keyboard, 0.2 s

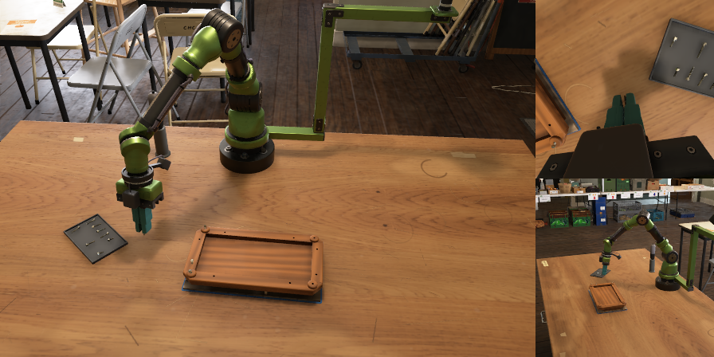R -290 770 799, -3 99 -15, -95 2 32, 6. Camera 830, 1 61 79, 100 -1 0

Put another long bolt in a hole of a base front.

> d46 r6 s7 i10 q7 l3 x6
